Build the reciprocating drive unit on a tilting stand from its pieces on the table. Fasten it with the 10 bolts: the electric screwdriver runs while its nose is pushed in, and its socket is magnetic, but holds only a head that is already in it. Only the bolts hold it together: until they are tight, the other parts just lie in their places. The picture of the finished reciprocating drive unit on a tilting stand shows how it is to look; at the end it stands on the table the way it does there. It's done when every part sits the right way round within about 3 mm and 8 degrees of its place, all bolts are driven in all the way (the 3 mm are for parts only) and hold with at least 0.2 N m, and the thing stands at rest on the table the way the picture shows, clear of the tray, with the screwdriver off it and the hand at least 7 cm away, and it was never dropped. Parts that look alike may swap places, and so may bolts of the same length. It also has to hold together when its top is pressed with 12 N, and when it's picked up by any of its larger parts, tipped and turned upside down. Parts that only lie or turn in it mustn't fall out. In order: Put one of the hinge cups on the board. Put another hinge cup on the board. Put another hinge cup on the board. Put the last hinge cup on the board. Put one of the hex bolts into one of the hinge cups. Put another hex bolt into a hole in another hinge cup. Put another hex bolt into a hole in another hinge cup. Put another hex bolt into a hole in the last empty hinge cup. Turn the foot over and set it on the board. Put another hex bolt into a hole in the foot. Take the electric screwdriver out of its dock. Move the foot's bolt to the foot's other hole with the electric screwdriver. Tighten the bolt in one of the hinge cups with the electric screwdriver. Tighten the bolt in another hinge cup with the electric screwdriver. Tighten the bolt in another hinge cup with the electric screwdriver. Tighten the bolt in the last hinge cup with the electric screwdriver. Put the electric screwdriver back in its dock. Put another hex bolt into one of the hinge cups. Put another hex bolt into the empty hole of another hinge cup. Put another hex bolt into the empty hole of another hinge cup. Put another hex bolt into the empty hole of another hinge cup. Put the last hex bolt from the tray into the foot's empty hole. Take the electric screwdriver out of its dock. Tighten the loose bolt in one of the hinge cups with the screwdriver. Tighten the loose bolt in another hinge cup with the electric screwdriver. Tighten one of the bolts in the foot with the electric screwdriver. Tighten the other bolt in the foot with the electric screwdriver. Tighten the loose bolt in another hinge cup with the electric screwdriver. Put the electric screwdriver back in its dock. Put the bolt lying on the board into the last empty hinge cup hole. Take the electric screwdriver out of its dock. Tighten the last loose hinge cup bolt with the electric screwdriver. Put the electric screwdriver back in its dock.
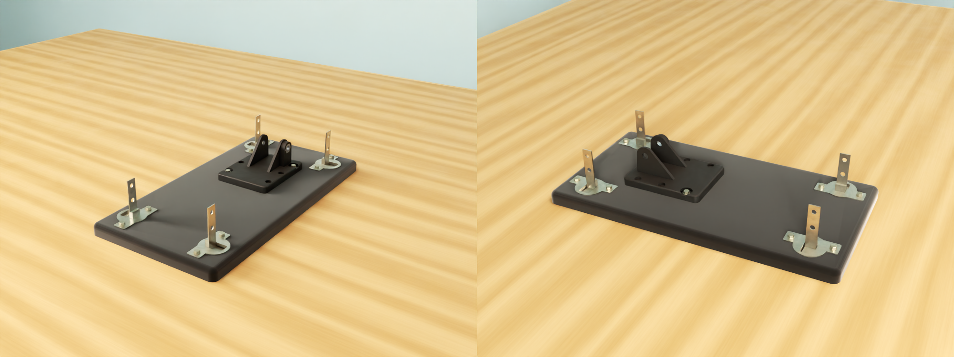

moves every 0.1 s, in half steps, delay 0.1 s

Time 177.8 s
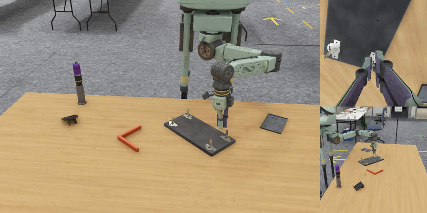C531 R568683515507600496551500586006e631632576

R500518502e490510514
R500508502e489506512
Re490502508
hold
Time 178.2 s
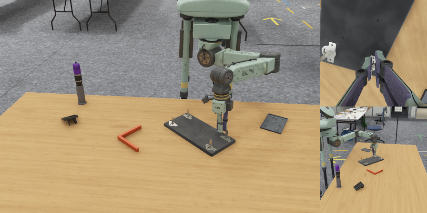C531 R568684516507600496552500586006e631633577

hold
hold
hold
hold
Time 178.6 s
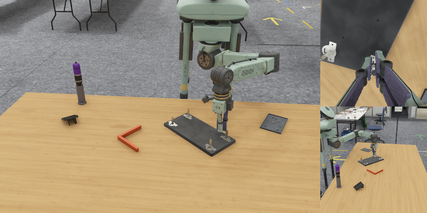C531 R568684516507600496552500586006e631633577

hold
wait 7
R500504500502500499500
R498510500
R498514500504500499500
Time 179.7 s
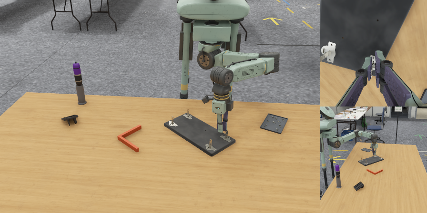C531 R568686515508600498552498586006e630633577

R500514500
R500512502
R500510502
R500508500
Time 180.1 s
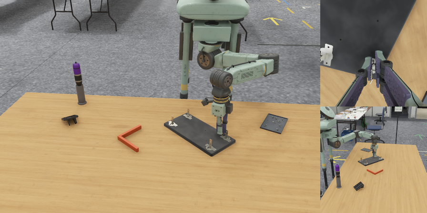C531 R568688516508600499552497586006e630634576

R502506500
R502506500
R500504500
R500504498
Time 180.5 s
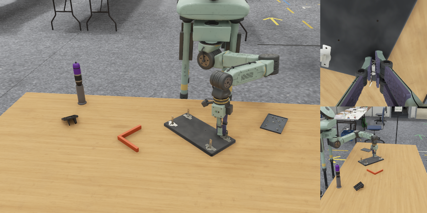C531 R568689516508600499552497586006e630635576

hold
R500500500
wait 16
R500502500
R500502498
R500504498
hold
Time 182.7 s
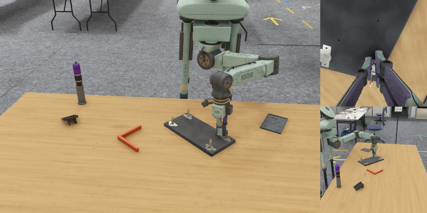C531 R568689515508600499552497586006e630635576

R502504499
hold
R503504497
hold
R498500500499498498500
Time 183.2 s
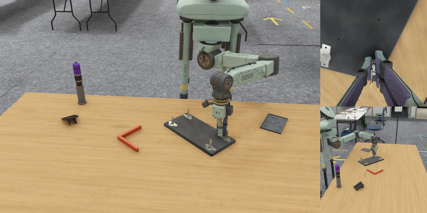C531 R568689515508600499552497586006e630636576

hold
R498502500
R500504502
R501504502
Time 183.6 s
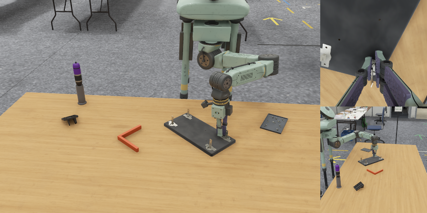C531 R568690515509600498551497586006e630636576

R501504502
R502504500
hold
R502504499
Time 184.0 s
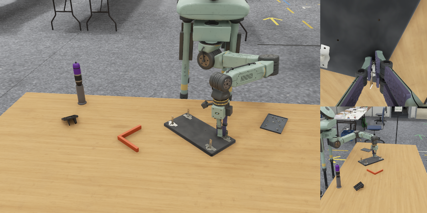C531 R568690515509600498551497586006e630636576

R500504500
R500506500
hold
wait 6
R500504500
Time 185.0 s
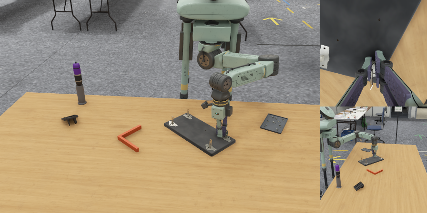C531 R568691515509600498551497586006e630636576

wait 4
Re469712468
hold
hold
hold
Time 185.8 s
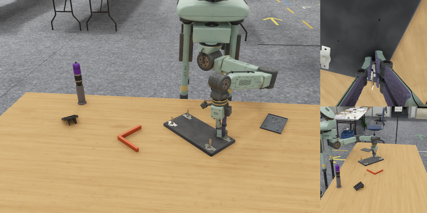C531 R567691515508600498551498586006e626662571

R504504501500500498500
R502504499
hold
hold
hold
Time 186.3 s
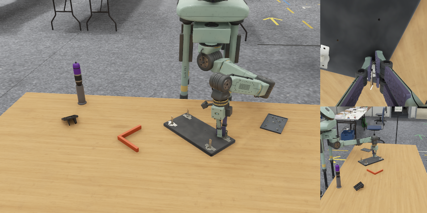C531 R568691515508600498551497586006e626663571

hold
hold
hold
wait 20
R502504499500500500515
